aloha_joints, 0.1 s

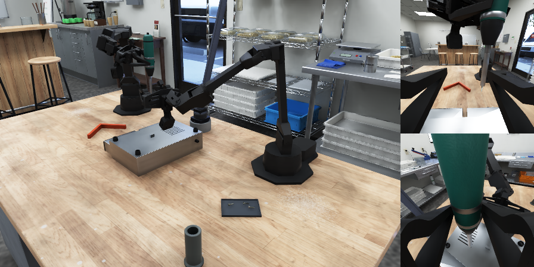R joints 46 8 81 69 74 96, 250 -15 348, -45 82 -35, 88 48 1, 37. L joints 45 8 116 -63 -60 -135, 290 19 256, -9 -100 4, -100 9 -4, 61. Camera 943 953 587, -64 -65 -41, -71 71 -2
[0.785, 0.145, 2.022, -1.098, -1.039, -2.349, 0.92, 0.797, 0.144, 1.421, 1.200, 1.293, 1.671, 0.56]

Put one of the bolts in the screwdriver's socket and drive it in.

[0.754, 0.116, 2.064, -1.126, -1.069, -2.347, 1.00, 0.834, 0.138, 1.504, 1.220, 1.349, 1.569, 0.41]
